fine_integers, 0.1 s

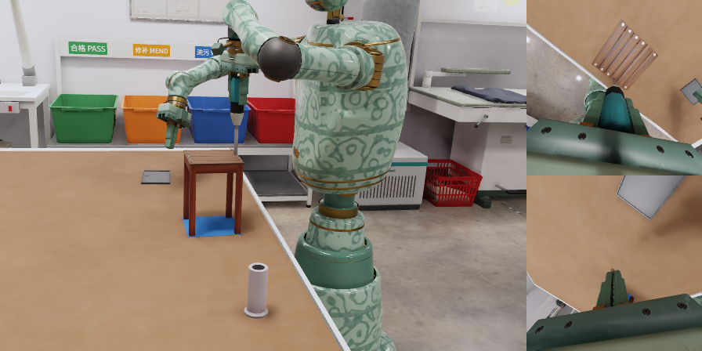R 522 -170 152, 17 46 -87, -71 -55 -43, 2. L 362 139 352, 0 0 -100, 45 -89 0, 34. Base. Camera 620 1620 588, -21 -94 -28, -98 21 5
52152,-17024,15239,-23976,10863,426,171,36192,13945,35155,30520,7336,-79,3419,0,0,0

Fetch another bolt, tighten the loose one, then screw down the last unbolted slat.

51234,-12242,17714,-24739,5237,-796,32,36235,13992,34952,30567,7321,-63,0,1,-8,0
